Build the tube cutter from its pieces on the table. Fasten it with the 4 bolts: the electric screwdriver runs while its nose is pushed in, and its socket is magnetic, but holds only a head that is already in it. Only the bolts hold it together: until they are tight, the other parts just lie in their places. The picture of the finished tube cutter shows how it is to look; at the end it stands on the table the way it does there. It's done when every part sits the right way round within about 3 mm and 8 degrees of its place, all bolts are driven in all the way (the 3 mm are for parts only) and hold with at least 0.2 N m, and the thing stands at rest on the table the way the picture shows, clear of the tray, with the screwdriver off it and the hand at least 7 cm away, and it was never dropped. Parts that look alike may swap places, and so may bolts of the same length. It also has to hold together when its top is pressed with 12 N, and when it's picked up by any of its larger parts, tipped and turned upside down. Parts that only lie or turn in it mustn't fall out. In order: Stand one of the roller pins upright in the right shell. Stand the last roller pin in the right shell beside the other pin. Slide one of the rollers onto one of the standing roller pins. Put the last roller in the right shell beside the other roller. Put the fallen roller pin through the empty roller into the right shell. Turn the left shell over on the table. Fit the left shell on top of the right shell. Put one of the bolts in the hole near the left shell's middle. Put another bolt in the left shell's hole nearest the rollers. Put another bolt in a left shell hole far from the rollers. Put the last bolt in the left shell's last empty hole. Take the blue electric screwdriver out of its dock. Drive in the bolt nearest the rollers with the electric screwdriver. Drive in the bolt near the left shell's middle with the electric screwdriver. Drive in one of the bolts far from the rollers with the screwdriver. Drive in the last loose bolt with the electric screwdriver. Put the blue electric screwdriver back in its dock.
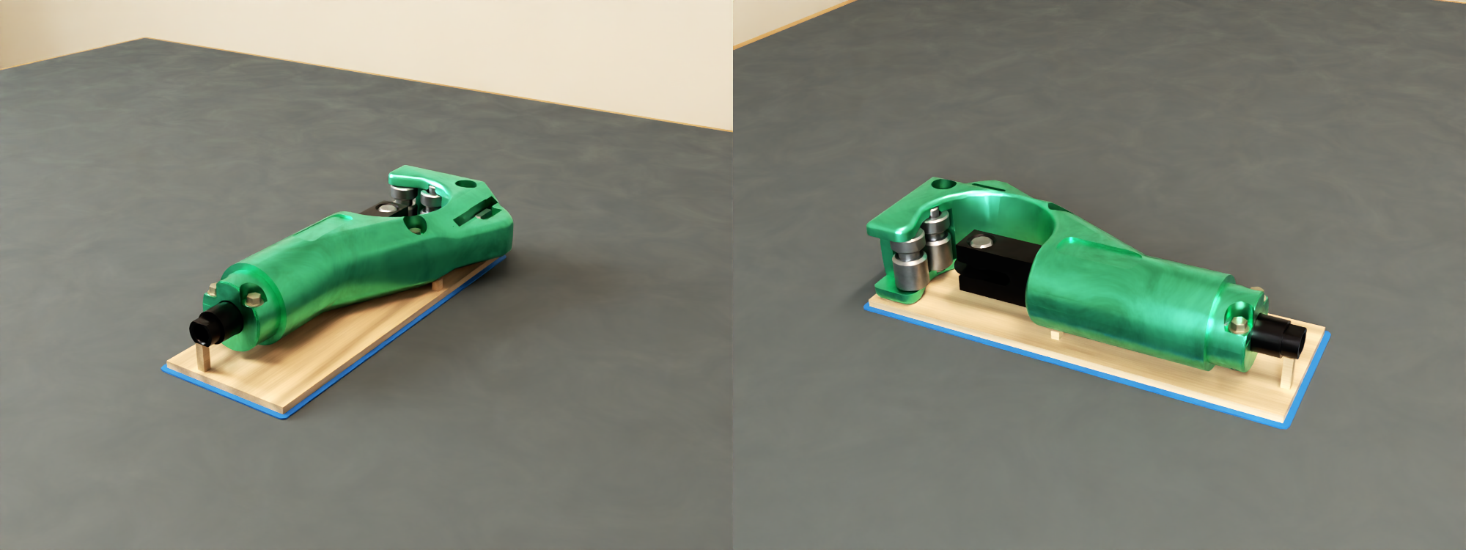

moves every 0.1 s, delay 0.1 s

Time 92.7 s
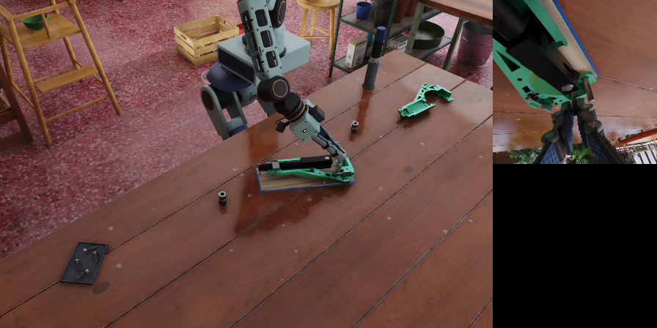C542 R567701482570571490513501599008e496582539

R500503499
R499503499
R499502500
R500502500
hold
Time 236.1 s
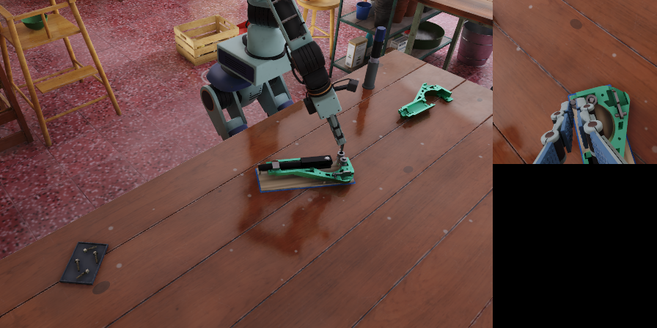C542 R566691488542591506514500401008e500575545

R500503499
R500503500
R500503500
hold
R500501500
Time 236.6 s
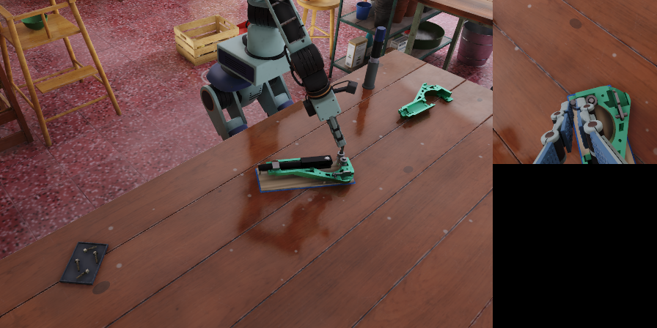C542 R566692488542590505514499401008e500576545

R500501500
R500502500
R500502500
R500502500
R500503500
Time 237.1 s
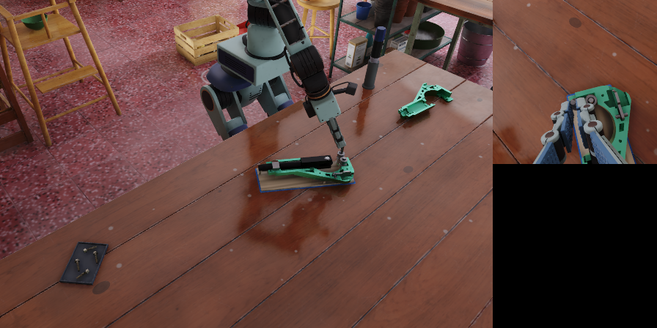C542 R566693488542590505514499401008e500576544

R500505501
R500505500
R500505500
R500505500
R500506500
